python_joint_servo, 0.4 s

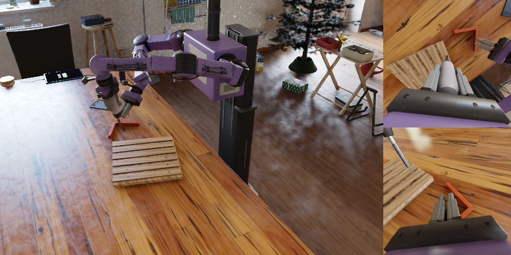R joints 71 57 83 127 5 53 51, 503 -81 88, 68 41 -60, 54 -84 3, 9. L joints 114 17 63 62 99 107 -44, 578 90 239, -19 -15 -97, -71 -66 24, 37. Torso joints 698. Base. Camera 883 1519 987, -37 -77 -52, -90 43 0
right.servo_j([1.244, 0.990, 1.446, 2.224, 0.088, 0.934, 0.883])
right.gripper.move(0.009)
left.servo_j([1.992, 0.294, 1.091, 1.074, 1.733, 1.862, -0.768])
left.gripper.move(0.037)
torso.move(0.698)
base.move(0.000, 0.000, 0.000)

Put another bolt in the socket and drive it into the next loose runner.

right.servo_j([1.507, 1.169, 1.335, 2.129, 0.837, 0.989, 0.181])
left.servo_j([2.091, 0.549, 1.006, 1.355, 1.617, 1.707, -0.361])
left.gripper.move(0.027)
torso.move(0.700)
